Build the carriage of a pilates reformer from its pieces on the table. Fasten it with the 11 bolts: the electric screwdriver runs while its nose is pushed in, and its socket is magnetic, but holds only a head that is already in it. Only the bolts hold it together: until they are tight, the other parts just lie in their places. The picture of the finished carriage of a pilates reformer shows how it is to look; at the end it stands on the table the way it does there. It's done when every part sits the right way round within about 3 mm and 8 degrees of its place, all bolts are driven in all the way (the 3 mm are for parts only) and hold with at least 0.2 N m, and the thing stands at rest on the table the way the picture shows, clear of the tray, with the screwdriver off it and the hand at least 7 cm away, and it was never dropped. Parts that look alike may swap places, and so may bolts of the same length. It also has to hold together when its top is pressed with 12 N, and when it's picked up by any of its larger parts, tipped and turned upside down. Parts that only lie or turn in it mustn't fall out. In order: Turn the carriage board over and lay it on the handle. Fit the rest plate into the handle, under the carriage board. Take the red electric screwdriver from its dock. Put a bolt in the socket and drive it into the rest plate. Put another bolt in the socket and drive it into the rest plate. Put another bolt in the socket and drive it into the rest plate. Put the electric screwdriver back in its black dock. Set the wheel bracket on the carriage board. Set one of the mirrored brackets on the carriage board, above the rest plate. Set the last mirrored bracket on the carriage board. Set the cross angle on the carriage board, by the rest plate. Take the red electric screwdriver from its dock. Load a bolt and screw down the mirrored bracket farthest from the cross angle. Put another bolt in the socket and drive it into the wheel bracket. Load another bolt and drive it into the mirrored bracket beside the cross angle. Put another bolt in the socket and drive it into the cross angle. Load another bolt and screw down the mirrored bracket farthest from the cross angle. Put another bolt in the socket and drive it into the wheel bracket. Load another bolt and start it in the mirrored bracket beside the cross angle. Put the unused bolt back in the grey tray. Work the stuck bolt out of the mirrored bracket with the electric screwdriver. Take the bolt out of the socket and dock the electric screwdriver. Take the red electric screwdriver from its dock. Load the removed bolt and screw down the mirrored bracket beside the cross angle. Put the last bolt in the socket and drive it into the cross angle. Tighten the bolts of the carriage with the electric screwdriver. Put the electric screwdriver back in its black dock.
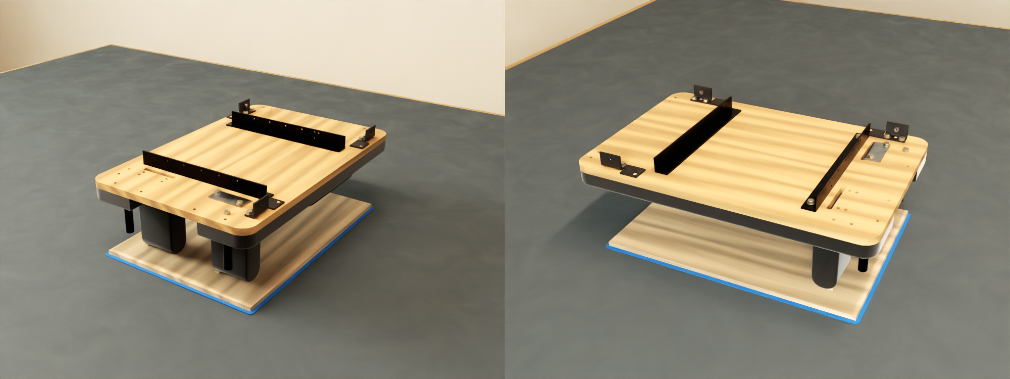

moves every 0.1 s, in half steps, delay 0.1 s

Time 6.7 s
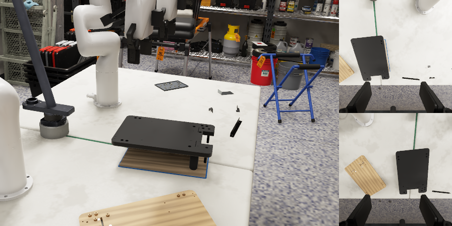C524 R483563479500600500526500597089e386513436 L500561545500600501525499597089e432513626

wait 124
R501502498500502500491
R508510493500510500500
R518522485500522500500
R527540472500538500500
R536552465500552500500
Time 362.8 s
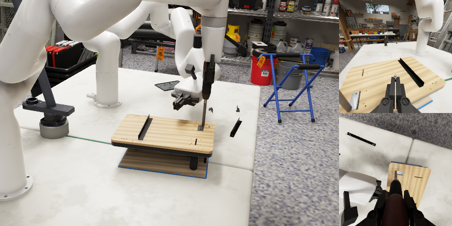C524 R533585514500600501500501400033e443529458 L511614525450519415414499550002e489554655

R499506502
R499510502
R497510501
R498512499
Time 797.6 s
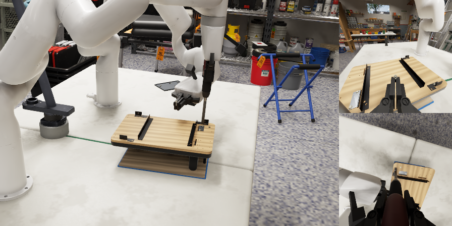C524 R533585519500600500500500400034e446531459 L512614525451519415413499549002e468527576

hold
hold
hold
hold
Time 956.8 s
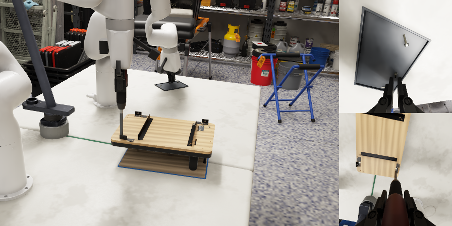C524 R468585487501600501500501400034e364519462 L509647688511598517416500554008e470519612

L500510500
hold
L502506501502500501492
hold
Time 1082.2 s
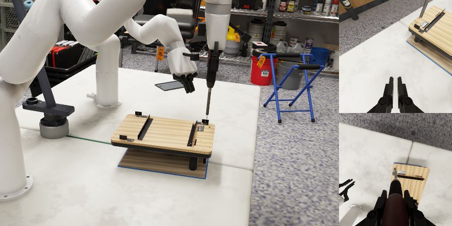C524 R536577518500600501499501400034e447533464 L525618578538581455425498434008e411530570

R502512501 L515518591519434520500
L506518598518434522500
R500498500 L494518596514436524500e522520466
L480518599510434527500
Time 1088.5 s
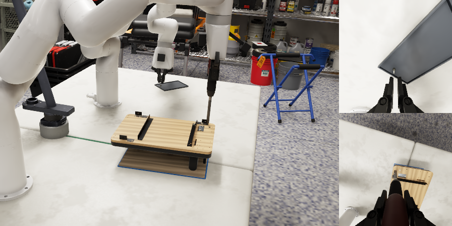C524 R537584518500600501500501400034e446533463 L495642671494596474597499476008e481527599

hold
hold
hold
hold
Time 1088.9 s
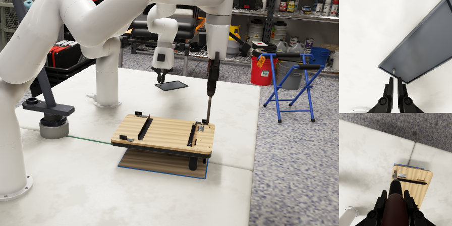C524 R537584518500600501500501400034e446533463 L495642671494596474597499476008e481527599

hold
hold
hold
hold
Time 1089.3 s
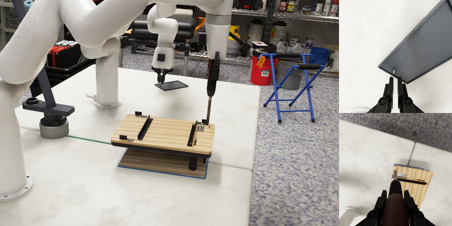C524 R537584518500600501500501400034e446533463 L495642671494596474597499476008e481527599

hold
hold
hold
hold
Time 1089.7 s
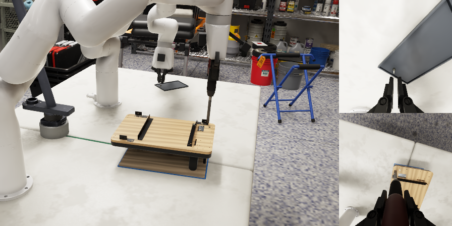C524 R537584518500600501500501400034e446533463 L495642671494596474597499476008e481527599

hold
hold
hold
hold
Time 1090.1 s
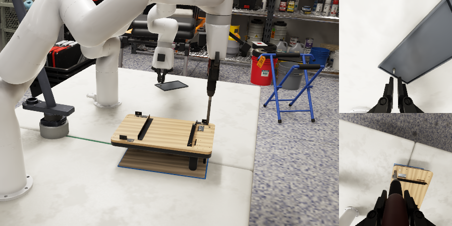C524 R537584518500600501500501400034e446533463 L495642671494596474597499476008e481527599

hold
hold
hold
hold
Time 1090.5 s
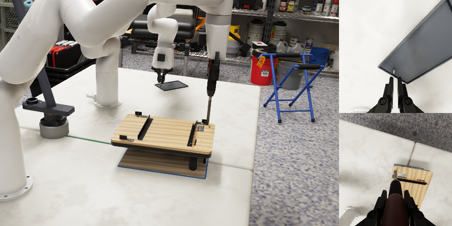C524 R537584518500600501500501400034e446533463 L495642671494596474597499476008e481527599

hold
hold
hold
hold
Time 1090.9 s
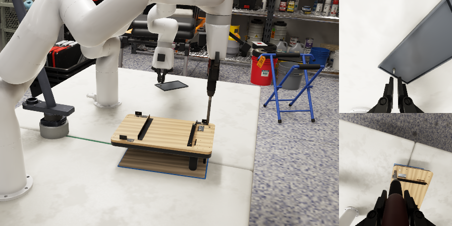C524 R537584518500600501500501400034e446533463 L495642671494596474597499476008e481527599

hold
hold
hold
hold
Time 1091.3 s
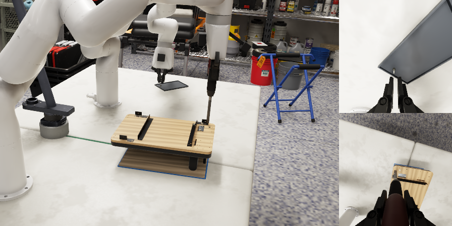C524 R537584518500600501500501400034e446533463 L495642671494596474597499476008e481527599

hold
hold
hold
hold
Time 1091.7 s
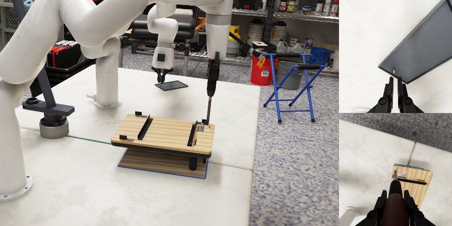C524 R537584518500600501500501400034e446533463 L495642671494596474597499476008e481527599

hold
hold
hold
hold
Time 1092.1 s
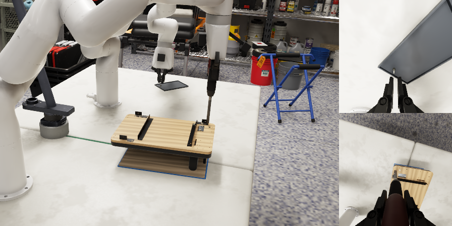C524 R537584518500600501500501400034e446533463 L495642671494596474597499476008e481527599

hold
hold
hold
hold
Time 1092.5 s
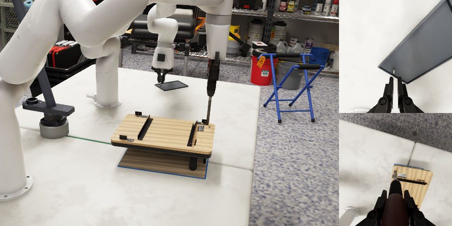C524 R537584518500600501500501400034e446533463 L495642671494596474597499476008e481527599

hold
hold
hold
hold
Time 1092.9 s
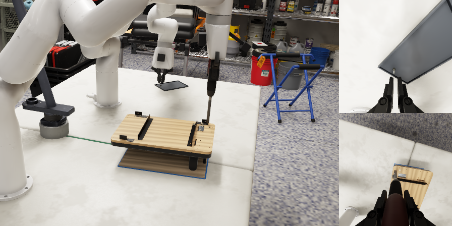C524 R537584518500600501500501400034e446533463 L495642671494596474597499476008e481527599

hold
hold
R500502500 L500506500
R498504499 L500510500
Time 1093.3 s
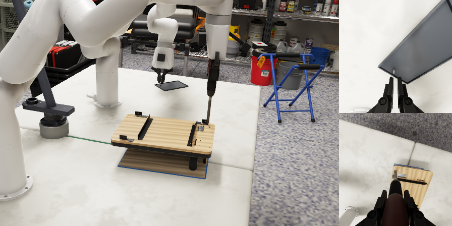C524 R537584518500600501500501400034e446533463 L495643671494596474597499476008e481527599

R498508499 L500516500
R498512499 L499518502
R500514500500500500500 L498518499
R500514500 L500516500
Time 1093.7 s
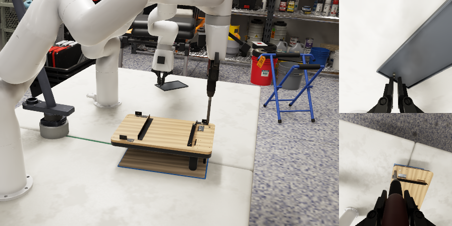C524 R537584518501600501500501400034e446532463 L495647671494596474597499476008e483528600

R500518500 L500512500
R500520500 L500508500
hold
L501506498500500500495
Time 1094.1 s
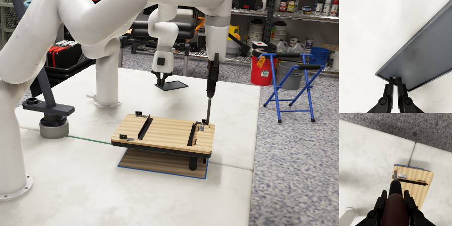C524 R537585518501600501500501400034e446532462 L495647671494596474597500476008e484528601

hold
hold
L499506497
L499500497
